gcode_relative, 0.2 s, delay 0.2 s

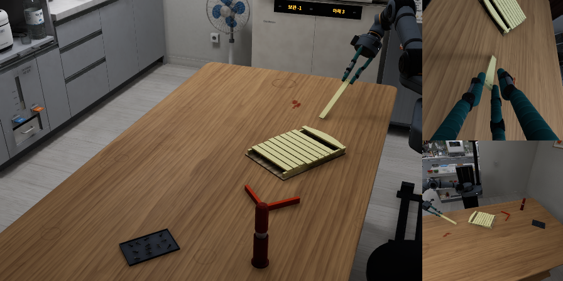R 434 -358 136, 32 67 -67, 28 60 75, 30. Base. Camera 183 1660 945, 35 -80 -49, -92 -39 -2

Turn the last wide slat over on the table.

G91 G1 X-4.4 Y-8.8 Z-25.4 A-6.0 B2.8 C-0.2 S27.3
